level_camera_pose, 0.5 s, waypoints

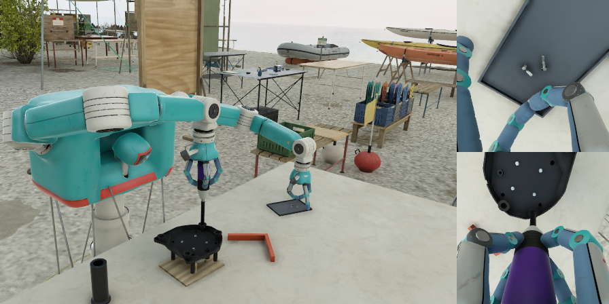R -52 443 1036, 2 100 -1, -26 1 97, 28, tips 0 -22 120, 20 0 119, 0 19 119, -21 0 119. L 303 651 1397, -1 100 -1, -96 -1 -29, 0, tips 0 5 111, 81 0 119, 0 -6 110, -88 0 116. Base. Camera 675, 1 32 95, 100 -5 0
R487611509502600499474501597028t500500500i500500500m500500500r500500500 L576663599499600499404499471000t500500500i500500500m500500500r500500500 B500500500

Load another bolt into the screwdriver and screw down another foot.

R487609509502600500473501596013t500524484i467499476m497468476r535499473 L572655595492599492414489450000t500499499m500504497
